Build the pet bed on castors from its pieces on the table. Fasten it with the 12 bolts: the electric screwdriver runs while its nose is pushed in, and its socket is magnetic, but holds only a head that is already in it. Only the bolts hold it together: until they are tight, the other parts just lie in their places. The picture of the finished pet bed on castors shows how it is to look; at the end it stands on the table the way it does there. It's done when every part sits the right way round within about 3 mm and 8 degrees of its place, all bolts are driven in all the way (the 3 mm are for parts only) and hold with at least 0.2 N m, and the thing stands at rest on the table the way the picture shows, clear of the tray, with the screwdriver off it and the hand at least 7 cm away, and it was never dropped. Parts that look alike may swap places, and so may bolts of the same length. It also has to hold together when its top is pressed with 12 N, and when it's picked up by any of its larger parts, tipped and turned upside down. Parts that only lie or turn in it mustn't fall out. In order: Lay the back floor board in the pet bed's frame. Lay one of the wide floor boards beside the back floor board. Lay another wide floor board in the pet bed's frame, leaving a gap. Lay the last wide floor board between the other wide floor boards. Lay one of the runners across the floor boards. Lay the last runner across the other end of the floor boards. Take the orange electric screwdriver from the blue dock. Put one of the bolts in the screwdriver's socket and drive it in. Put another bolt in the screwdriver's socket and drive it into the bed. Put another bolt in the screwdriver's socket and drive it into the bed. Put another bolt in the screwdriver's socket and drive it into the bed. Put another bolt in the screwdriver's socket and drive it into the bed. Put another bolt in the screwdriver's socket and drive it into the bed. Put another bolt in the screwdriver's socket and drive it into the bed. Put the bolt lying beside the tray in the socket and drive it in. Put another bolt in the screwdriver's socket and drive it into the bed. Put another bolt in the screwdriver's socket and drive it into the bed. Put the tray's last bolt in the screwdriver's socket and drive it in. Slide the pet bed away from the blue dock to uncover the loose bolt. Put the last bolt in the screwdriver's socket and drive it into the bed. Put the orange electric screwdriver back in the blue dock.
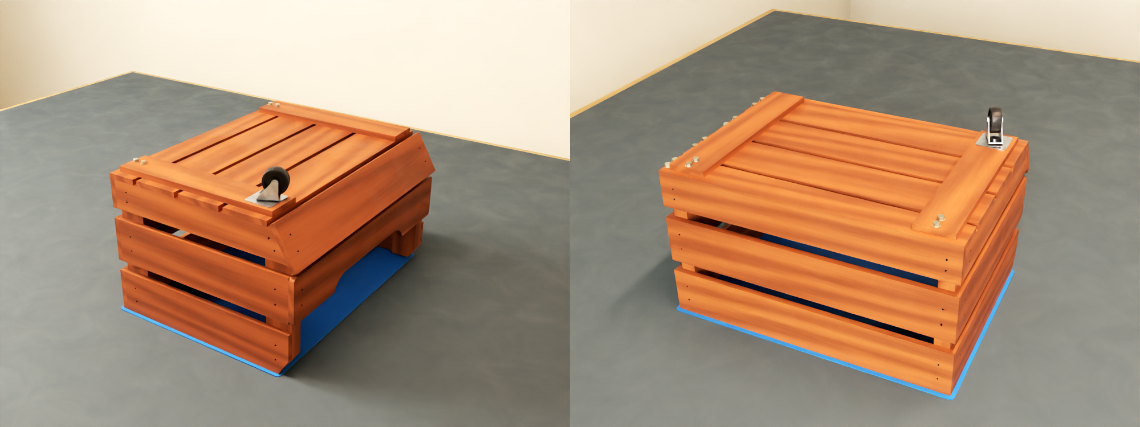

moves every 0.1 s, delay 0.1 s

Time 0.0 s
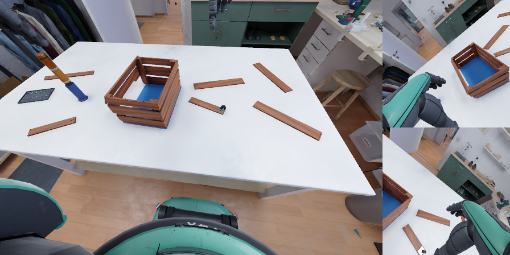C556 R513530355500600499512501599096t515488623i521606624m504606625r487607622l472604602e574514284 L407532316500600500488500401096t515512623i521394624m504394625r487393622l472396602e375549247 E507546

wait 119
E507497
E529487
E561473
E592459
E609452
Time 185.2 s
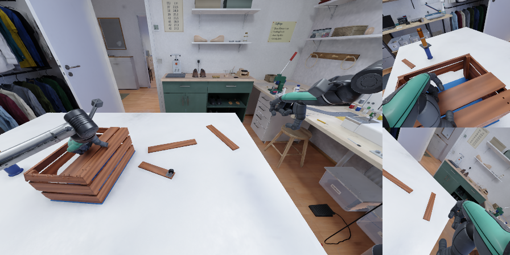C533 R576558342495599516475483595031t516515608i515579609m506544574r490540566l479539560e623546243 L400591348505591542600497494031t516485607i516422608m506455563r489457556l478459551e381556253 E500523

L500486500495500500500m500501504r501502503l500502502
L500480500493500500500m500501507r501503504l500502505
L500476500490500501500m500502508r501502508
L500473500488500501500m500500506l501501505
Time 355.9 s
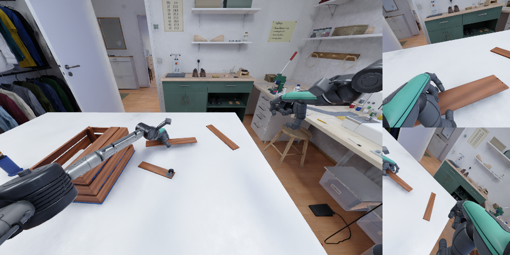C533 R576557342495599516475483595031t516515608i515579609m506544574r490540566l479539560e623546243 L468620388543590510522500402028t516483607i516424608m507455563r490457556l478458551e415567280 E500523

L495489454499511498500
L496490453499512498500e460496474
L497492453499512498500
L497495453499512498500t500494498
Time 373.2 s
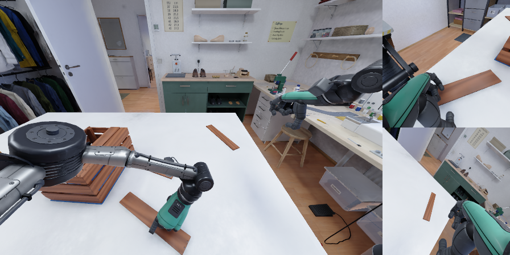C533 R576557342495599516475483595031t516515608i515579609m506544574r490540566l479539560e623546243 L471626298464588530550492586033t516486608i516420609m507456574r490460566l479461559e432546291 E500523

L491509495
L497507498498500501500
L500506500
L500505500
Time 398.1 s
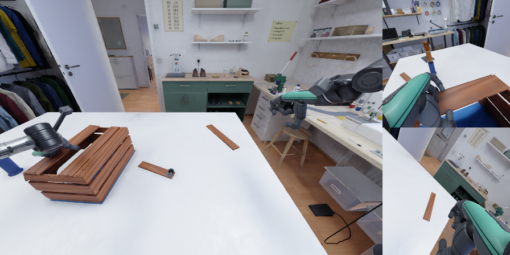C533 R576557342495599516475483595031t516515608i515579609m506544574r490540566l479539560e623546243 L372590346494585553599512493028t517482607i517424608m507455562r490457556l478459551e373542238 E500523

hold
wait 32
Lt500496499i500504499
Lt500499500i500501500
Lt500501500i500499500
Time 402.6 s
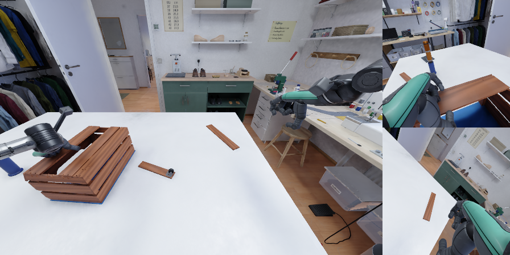C533 R576557342495599516475483595031t516515608i515579609m506544574r490540566l479539560e623546243 L372590346494585553599512493030t516484607i516422607m507457573r490460564l479461558e373542238 E500523

L500487500493499501500r500500501l500500501
L500480500489499501500m500500501
L500477501485498501500
L500475501483498501500
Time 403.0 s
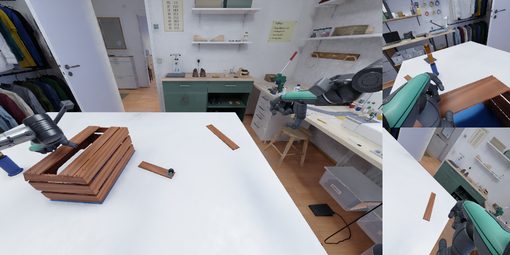C533 R576557342495599516475483595031t516515608i515579609m506544574r490540566l479539560e623546243 L372584345492590542599512493030t516484607i516422607m507457574r490460566l479461560e375541243 E500523

L501478501483498501500
L500483500487499501500
L500490500492499501500
L500495499
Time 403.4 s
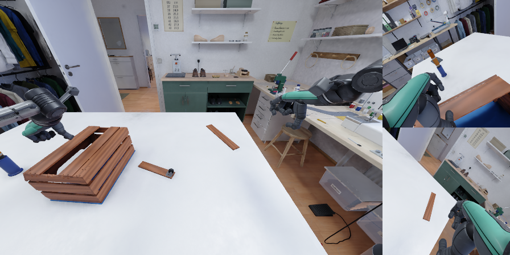C533 R576557342495599516475483595031t516515608i515579609m506544574r490540566l479539560e623546243 L372577345490597522599512493030t516484607i516422607m507457574r490460566l479461560e378538250 E500523

hold
hold
hold
hold
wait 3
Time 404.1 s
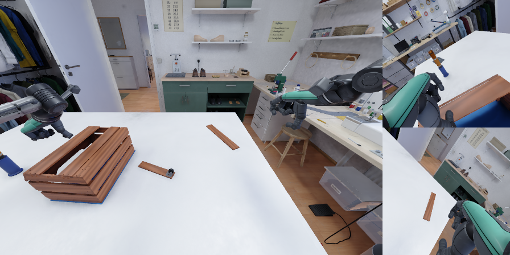C533 R576557342495599516475483595031t516515608i515579609m506544574r490540566l479539560e623546243 L372576345490597521599512493030t516484607i516422607m507457574r490460566l479461560e378538251 E500523

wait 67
R499500504500501501500 L503498501499502500500
R497499510499503502500 L509495502499505499500
R494500522498507503500 L518491505497510499500
R491500535496512504500 L529487507496516498500e502492503
R488501545495515505500 L537484510494521498500
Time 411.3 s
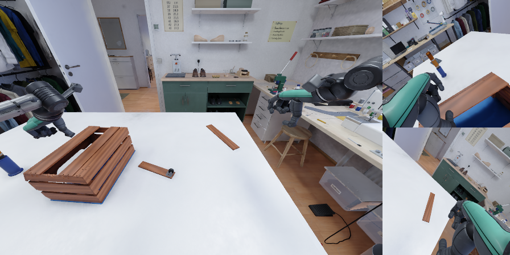C533 R574557349493599514482485597031t516515608i515579609m506544574r490540566l479539560e618549253 L377573346493598518598511483030t516484607i516422607m507457574r490460566l479461560e379537252 E500523

R486500548495516506500 L540482511494524498500
R486501549496517506500 L540482510494525498500
R487499549496517506500e463492541 L539480507495525498500
R487499549496517506500 L537479505496525499500
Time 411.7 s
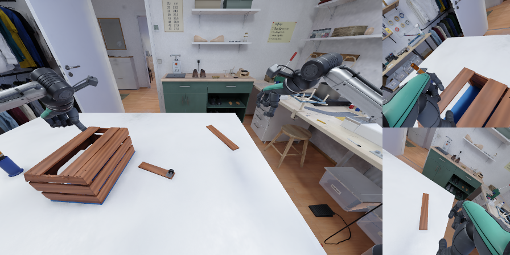C533 R569558368487599509506492600031t516515608i515579609m506544574r490540566l479539560e604549272 L394567350500599511586505450030t516484607i516422607m507457574r490460566l479461560e381535255 E500523

R488499548496516505500 L536480502496526499500e502492503
R490499541497514504500e458483528 L534479500497526499500
R493500528498510503500 L532479499498526500500
R496496516500507502500 L529476497500526500500
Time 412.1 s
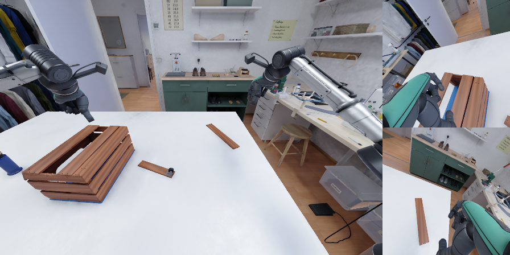C533 R564557386481598505527500596031t516515608i515579609m506544574r490540566l479539560e587541283 L409557350504600505562501422030t516484607i516422607m507457574r490460566l479461560e382530255 E500523

L525479494501526501500
L520479493502526501500
L518479493502526501500
R500500500 L515479492503525501500
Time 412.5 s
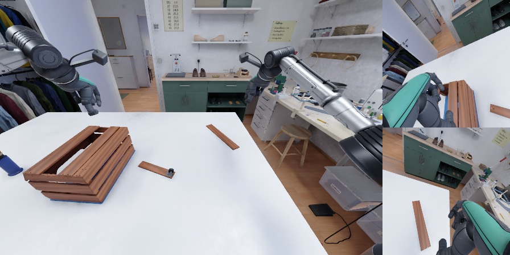C533 R563557389480598506531501595031t516515608i515579609m506544574r490540566l479539560e585540285 L419549348504600505529504404030t516484607i516422607m507457574r490460566l479461560e380530254 E500523

R500500500 L510480491505525501500
L505481490507525502500
L502482489508524502500
L501486490507520502500
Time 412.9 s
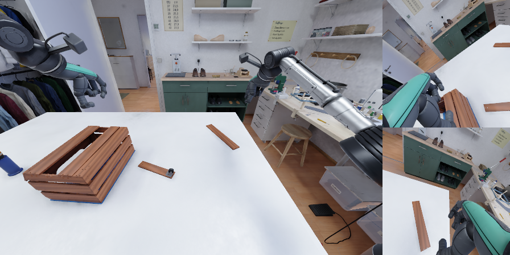C533 R563557389480598506531500595031t516515608i515579609m506544574r490540566l479539560e585540285 L423540345503599511492512401030t516484607i516422607m507457574r490460566l479461560e378531249 E500523

L500490493505514501500
L500494496503508500500
hold
L500499499500501500500
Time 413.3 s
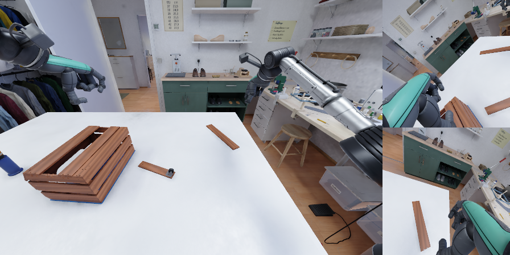C533 R563557389480598506531500595031t516515608i515579609m506544574r490540566l479539560e585540285 L423536342505598517475518405030t516484607i516422607m507457574r490460566l479461560e376532246 E500523

hold
hold
L500500500
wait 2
R500500500 L500500500
R501505501e498508502 L500505500e500507503
R500513501e497519505 L500512501499500500500e500518506
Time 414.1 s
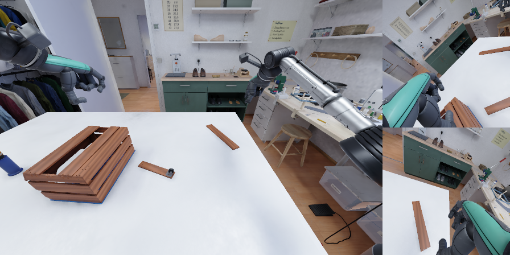C533 R563557389480598506531500595031t516515608i515579609m506544574r490540566l479539560e584541285 L423537342505598517474518405030t516484607i516422607m507457574r490460566l479461560e376532246 E500523

R500522501499500500500e498531507 L500520502e500528509
R500526502e501538508 L500525503e500536510
R500531502499500500500e502545510 L500530502e499543511
R500532501e504549511 L500532501499500500500e499546512
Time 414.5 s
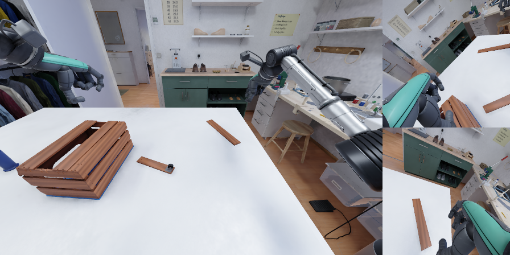C535 R563558385480598505531501595031t516515608i515579609m506544574r490540566l479539560e584548284 L423537339505599516474517405030t516484607i516422607m507457574r490460566l479461560e376538246 E500523

R500534500e505554513 L500534500e499549514
R500535500e506557515 L500535500e498551515
R500536500e507559518 L500536500e497552515
R499534500e509560521 L500534500e496550516
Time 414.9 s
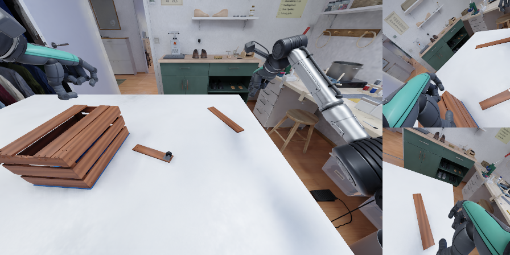C539 R563559379480598506531501595031t516515608i515579609m506544574r490540566l479539560e584555280 L423538333505599516474516405030t516484607i516422607m507457574r490460566l479461560e377545244 E500523

R499530500e510558524 L500530499e495548518
R500524500e511554526 L500525498e495543519
R500518500e511549527 L500520498e494537519
R500512499e510542527 L500514498501500500500e493529517
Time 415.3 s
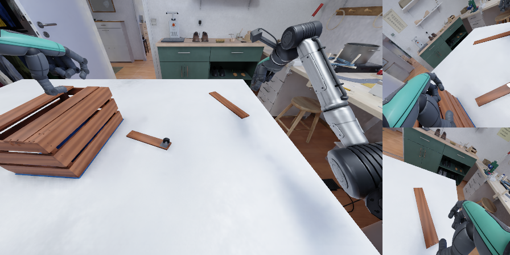C543 R563557372480598506531501595031t516515608i515579609m506544574r490540566l479539560e583558276 L423536325505599516474516405030t516484607i516422607m507457574r490460566l479461560e378548242 E500523

Re509533524 L500506497e494521515
R500498498500500500500e507521520 L500500497501500500500e495512513
R500493498e507514517 L501496497e494503508
Re507515514 L500502498
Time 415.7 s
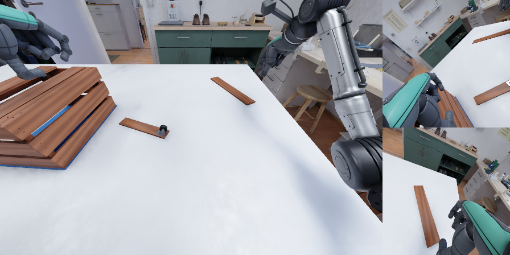C546 R563546366479598507531500595031t516515608i515579609m506544574r490540566l479539560e584553275 L423526319505598517475518405030t516484607i516422607m507457574r490460566l479461560e377542240 E500523

R500500502 Le497500503
hold
hold
hold
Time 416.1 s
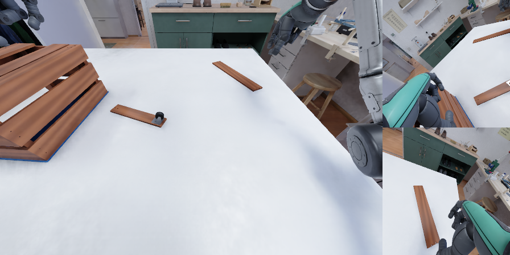C548 R563538362480598506531500595031t516515608i515579609m506544574r490540566l479539560e585546273 L423518315505598517474518405030t516484607i516422607m507457574r490460566l479461560e376534237 E500523

hold
hold
hold
L500499499
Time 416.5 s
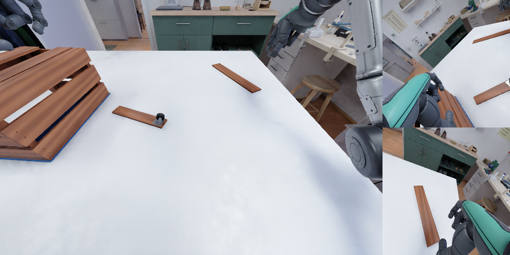C548 R563539362480598506531501595031t516515608i515579609m506544574r490540566l479539560e585547273 L423519315505598517474517405030t516484607i516422607m507457574r490460566l479461560e376534237 E500523

hold
hold
hold
hold
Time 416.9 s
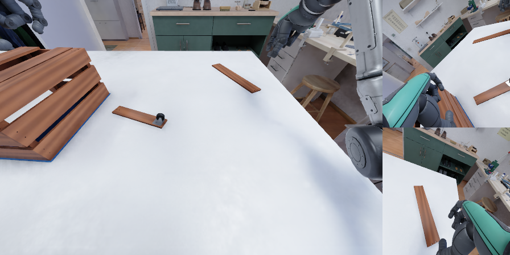C548 R563539362480598506531501595031t516515608i515579609m506544574r490540566l479539560e585547273 L423519315505598517474518405030t516484607i516422607m507457574r490460566l479461560e376535237 E500523

hold
hold
Re508496498
Re518489495
Re522483492
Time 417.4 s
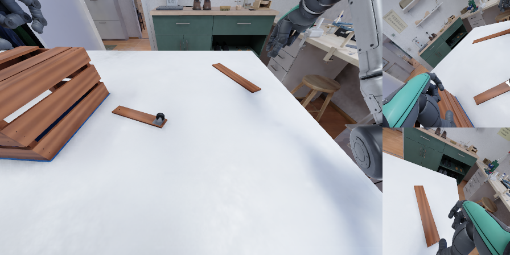C548 R563539362480598506531501595031t516515608i515579609m506544574r490540566l479539560e588544272 L423518315505598517474518405030t516484607i516422607m507457574r490460566l479461560e376534237 E500523

Re521480491
R500498499e519478491
Re518479491
Re516478491 Le499498499
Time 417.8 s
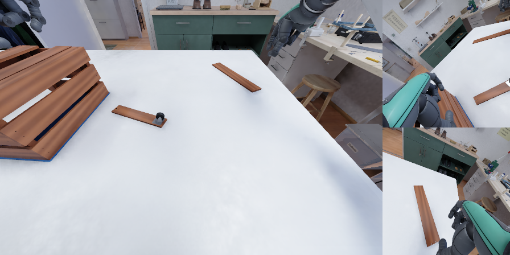C548 R563539362480598506531501595031t516515608i515579609m506544574r490540566l479539560e596535269 L423518315505598517474518405030t516484607i516422607m507457574r490460566l479461560e376534237 E500523

Re513477491
Re511477491
Re509477491
Re507478492
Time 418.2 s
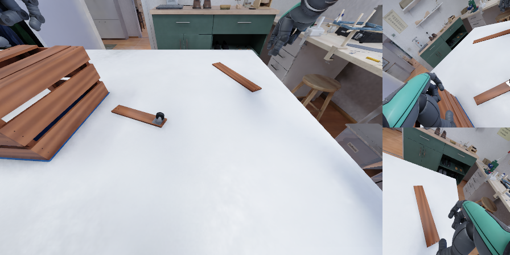C548 R563539362480598506531501595031t516515608i515579609m506544574r490540566l479539560e601525265 L423518315505598517474518405030t516484607i516422607m507457574r490460566l479461560e376534237 E500523

Re506476491
Re504477492
Re503477492 Le501502502
Re501482494
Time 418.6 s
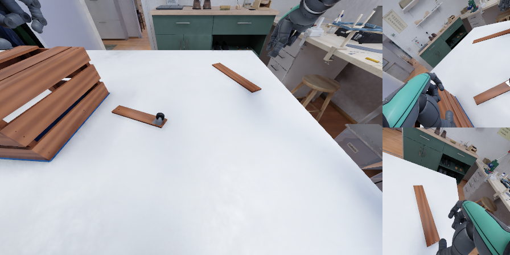C548 R563539362480598506531501595031t516515608i515579609m506544574r490540566l479539560e603516262 L423518315505598517474518405030t516484607i516422607m507457574r490460566l479461560e376534237 E500523

Le501502502
hold
hold
hold
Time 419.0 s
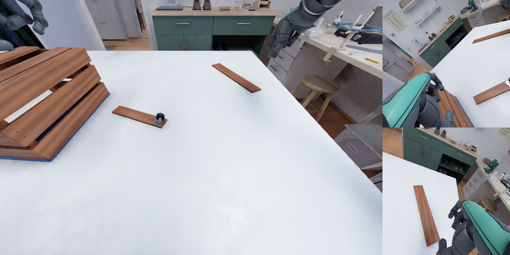C548 R563539362480598506531501595031t516515608i515579609m506544574r490540566l479539560e603515261 L423519315505598517474517405030t516484607i516422607m507457574r490460566l479461560e376534237 E500523

hold
hold
hold
hold
R500502502
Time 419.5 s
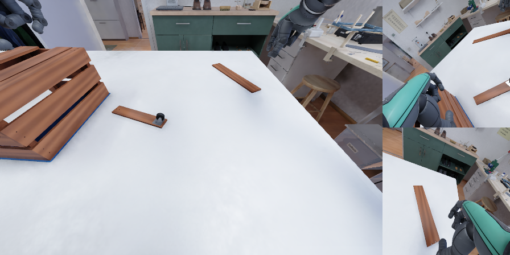C548 R563539362480598506531501595031t516515608i515579609m506544574r490540566l479539560e603515261 L423519315505598517474518405030t516484607i516422607m507457574r490460566l479461560e376534237 E500523

R500504506
R500509513
R500514520
R500517524500499499500
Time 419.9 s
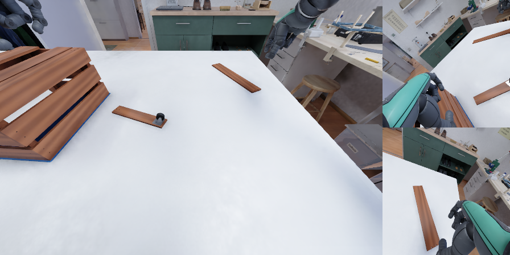C548 R563543367480598506531501595031t516515608i515579609m506544574r490540566l479539560e599516265 L423519315505598517474518405030t516484607i516422607m507457574r490460566l479461560e376535237 E500523

R500518525e482503514
R500515521
R500510515
R500504508
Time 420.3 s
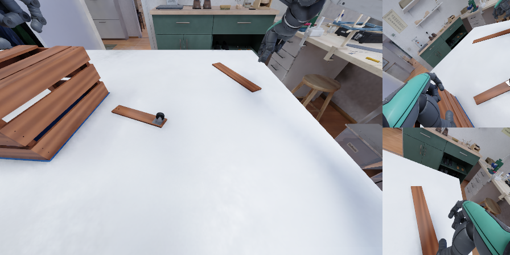C548 R563549376480598505530501595031t516515608i515579609m506544574r490540566l479539560e593517270 L423518315505598517474518405030t516484607i516422607m507457574r490460566l479461560e376534237 E500523

R500501503
hold
hold
hold
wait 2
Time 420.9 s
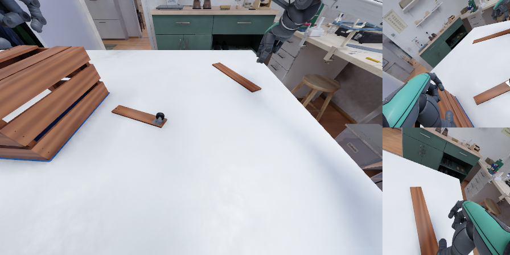C548 R563549377480598506530501595031t516515608i515579609m506544574r490540566l479539560e592517270 L423518315505598517474518405030t516484607i516422607m507457574r490460566l479461560e376534237 E500523

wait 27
R499501500501502500500
R498503502501505501500
R495508504502509503500
R492514507503515504500
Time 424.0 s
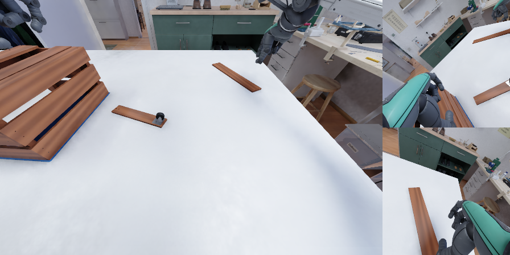C548 R562551378479597509537500593031t516515608i515579609m506544574r490540566l479539560e592518270 L423518315505598517474518405030t516484607i516422607m507457574r490460566l479461560e376534237 E500523

R489518509504520505500
R487520510505523505500
R487521510505524506500
R487521510505525506500e480505511
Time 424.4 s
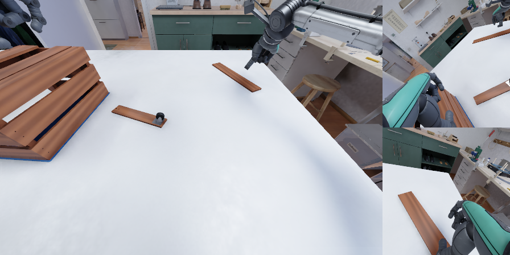C548 R557559382476595522564498577031t516515608i515579609m506544574r490540566l479539560e587521273 L423518315505598517474518405030t516484607i516422607m507457574r490460566l479461560e376534237 E500523

R487520511505525506500 Le499499499
R487519510505523505500
R489517508505519504500
R492514505504514503500
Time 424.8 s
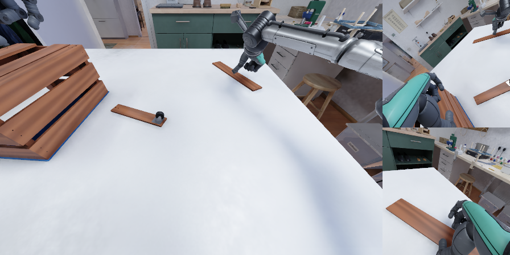C548 R552566387479591536585499552031t516515608i515579609m506544574r490540566l479539560e577523278 L423517315505598517475518405030t516484607i516422607m507457574r490460566l479461560e376533237 E500523

R496511503502509502500
R498508501
R499507500
R501506500
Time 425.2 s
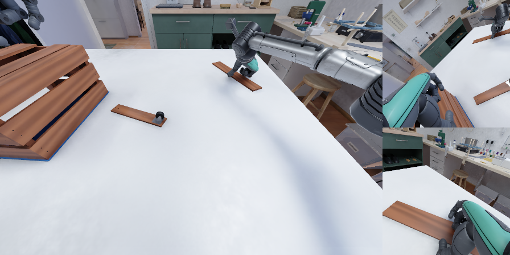C548 R551570388480590539589500545031t516515608i515579609m506544574r490540566l479539560e573525279 L423518315505598517474518405030t516484607i516422607m507457574r490460566l479461560e376533237 E500523

R501505500
hold
R500501499
hold
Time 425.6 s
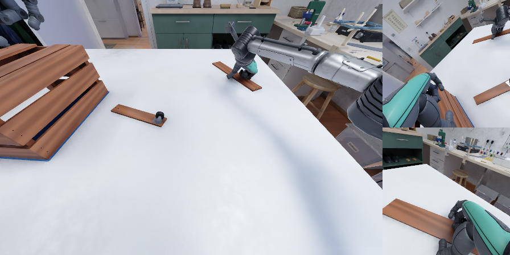C548 R551572388480590539589500545031t516515608i515579609m506544574r490540566l479539560e574526279 L423518315505598517474518405030t516484607i516422607m507457574r490460566l479461560e376533237 E500523

R500500500
hold
Rt500499500
hold
hold
Ri500501499
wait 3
